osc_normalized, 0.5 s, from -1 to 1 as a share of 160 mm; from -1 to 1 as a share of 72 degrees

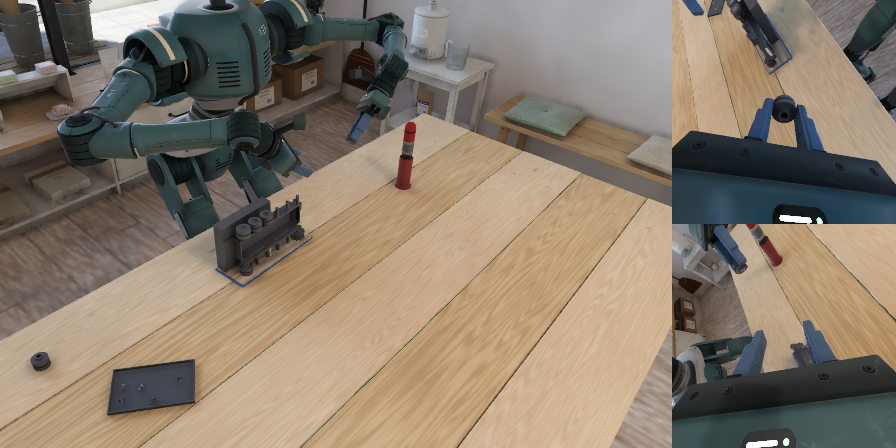R 438 -125 228, -1 76 -65, 92 -26 -31, 50. L 396 116 190, 0 -72 -70, -71 49 -51, 29. Base. Camera 1177 -890 850, -51 62 -60, 75 66 4

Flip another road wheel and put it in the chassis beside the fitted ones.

[0.044, 0.357, 0.227, 0.408, 0.205, -0.088, 0.09, 0.254, -0.373, 0.426, -0.446, 0.006, -0.003, 0.64, 0.000, 0.000, 0.000]
